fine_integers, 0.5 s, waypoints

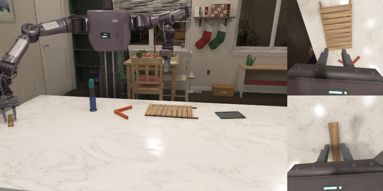R 435 -599 781, 0 0 -100, 29 -96 0, 35. L 463 294 1021, 1 0 -100, 82 -57 0, 38. Base. Camera 1721 -155 1273, -93 23 -30, 24 97 0
43515,-59944,78123,-31049,-4614,27,3546,46341,29375,102123,27845,14489,73,3760,0,0,0

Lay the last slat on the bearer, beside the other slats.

43595,-60033,77087,-31059,-4623,-82,3062,46349,29384,102113,27835,14483,57,3760,7,4,1
